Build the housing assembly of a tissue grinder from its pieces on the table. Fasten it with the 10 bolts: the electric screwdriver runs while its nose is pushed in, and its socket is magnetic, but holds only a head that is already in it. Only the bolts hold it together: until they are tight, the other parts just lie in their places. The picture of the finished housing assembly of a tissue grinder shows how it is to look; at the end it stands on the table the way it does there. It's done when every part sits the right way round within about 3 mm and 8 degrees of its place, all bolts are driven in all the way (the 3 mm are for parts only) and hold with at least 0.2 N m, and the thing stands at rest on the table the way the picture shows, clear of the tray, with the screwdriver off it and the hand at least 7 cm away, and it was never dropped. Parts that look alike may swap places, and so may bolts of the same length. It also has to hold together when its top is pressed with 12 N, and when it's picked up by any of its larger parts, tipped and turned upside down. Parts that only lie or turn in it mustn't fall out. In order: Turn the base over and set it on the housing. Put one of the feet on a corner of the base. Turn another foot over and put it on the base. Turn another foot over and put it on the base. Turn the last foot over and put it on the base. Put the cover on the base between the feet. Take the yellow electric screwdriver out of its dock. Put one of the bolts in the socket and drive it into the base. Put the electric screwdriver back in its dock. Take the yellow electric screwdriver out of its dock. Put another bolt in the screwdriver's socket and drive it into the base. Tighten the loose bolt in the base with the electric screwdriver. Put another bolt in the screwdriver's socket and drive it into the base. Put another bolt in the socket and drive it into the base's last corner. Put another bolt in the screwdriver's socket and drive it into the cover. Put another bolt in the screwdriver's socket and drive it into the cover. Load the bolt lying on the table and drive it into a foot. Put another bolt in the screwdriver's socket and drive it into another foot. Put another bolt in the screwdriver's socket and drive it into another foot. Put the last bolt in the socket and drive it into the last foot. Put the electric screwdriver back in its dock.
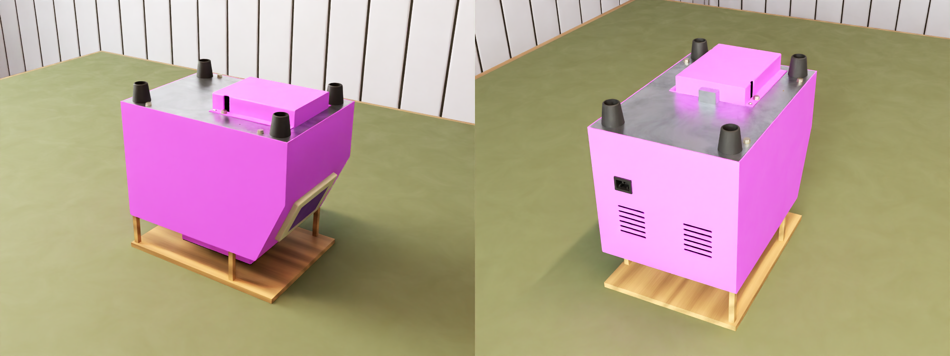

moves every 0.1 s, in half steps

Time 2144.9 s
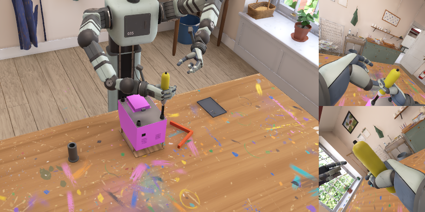C539 R530724550593495535535499406000t511547597i517537602m504532600r490536601e433700600 L539705560423534445442500581035t513494604i513428605m505463562r492466555e578672674

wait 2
Ri498486492
Lt500503501i500496501
Ri498487493 Lt500509501i500489501
Lt500514499i500486499
Lt500513498i500489498
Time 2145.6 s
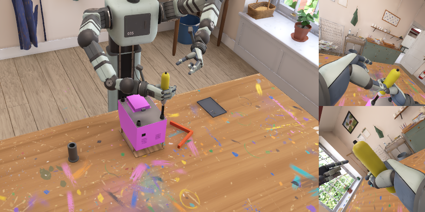C539 R530724550593495535535499406000t512547597i518537602m504532600r490536601e433700600 L539705560423534445442500581050t513502605i512416606m505463562r492466555e578672674

Rt505515491i498486492
hold
hold
hold
Rr501497499
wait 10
Ri498487493
Rr501497498
hold
hold
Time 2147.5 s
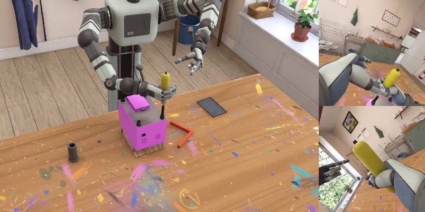C539 R530724550593495535535499406000t511547597i517537602m504532600r491535600e433700600 L539705560423534445442500581060t513510603i512411604m505463562r492466555e578672674

Ri498486492r500499499
hold
Rr500500499
hold
hold
Rr500501500
hold
hold
Ri498487493
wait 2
R500496504
hold
Rt506515491
Rr499500500
Ri498486492
